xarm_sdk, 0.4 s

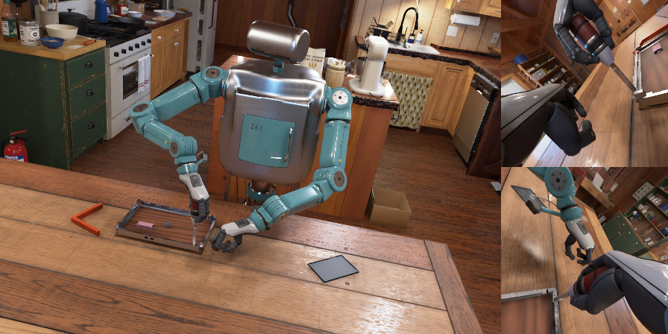R 521 -156 148, 1 -4 -100, 72 70 -2, 26, tips 16 25 124, 23 66 125, 6 65 124. L 586 -58 72, 26 -33 -91, -57 71 -42, 2, tips 18 -35 107, 18 -60 108, 7 -43 74. Base. Camera 1663 115 911, -89 -9 -44, -16 98 12
right.set_servo_cartesian([520.9, -155.9, 148.2, -178.6, 1.9, 134.3])
right.set_gripper_position(227)
right.move_thumb(16.4, 24.9, 124.3)
right.move_index(23.2, 65.8, 124.7)
right.move_middle(6.3, 65.4, 123.9)
left.set_servo_cartesian([585.9, -57.8, 71.7, -155.2, -0.1, -141.2])
left.set_gripper_position(16)
left.move_thumb(18.0, -34.6, 106.6)
left.move_index(18.4, -59.5, 108.1)
left.move_middle(6.6, -43.3, 73.8)
base.move(0.0, 0.0, 0.0)

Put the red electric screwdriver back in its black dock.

right.set_servo_cartesian([505.9, -169.9, 144.7, -188.8, 1.7, 133.5])
right.set_gripper_position(94)
right.move_thumb(19.8, 59.8, 110.9)
right.move_index(21.5, 54.0, 121.6)
right.move_middle(5.8, 52.3, 118.4)
left.set_servo_cartesian([586.0, -57.9, 71.5, -155.2, -0.1, -141.2])
left.set_gripper_position(17)
left.move_thumb(17.7, -35.1, 106.6)
left.move_index(18.4, -59.4, 108.1)
left.move_middle(6.6, -43.4, 74.0)
